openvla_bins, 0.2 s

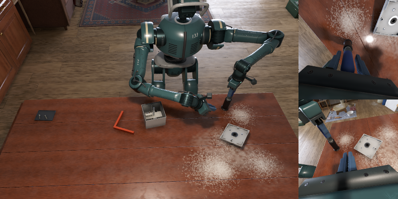R 355 49 1188, 80 23 55, 22 75 -63, 4. L 497 -42 1291, 1 64 77, -68 57 -47, 44. Base. Camera 1121, -1 -64 -77

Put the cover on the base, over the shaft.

128 128 128 128 128 128 16 128 128 128 128 128 128 110 128 128 128
